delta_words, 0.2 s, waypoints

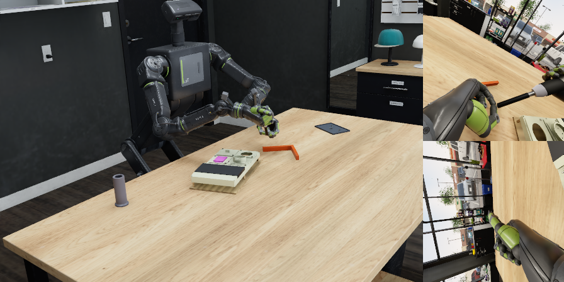R 225 497 1821, 94 -35 2, 24 60 -76, 0, tips 64 95 80, 22 32 66, 5 28 63, -11 27 62, -28 38 71. L 198 659 1953, -24 50 -83, -97 -15 19, 0, tips 18 -39 106, 19 -52 109, 7 -44 67, -10 -41 60, -22 -41 54. Base. Camera 731, -2 32 95, 100 6 0

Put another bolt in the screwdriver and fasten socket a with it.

R right 0 tipaway 0t499501500i500503496m500505495r500503495l500500498 L up 1 near 1 cw 1 tipleft 1t500498500i501502498m500500500r500501501l500500500 B501500500
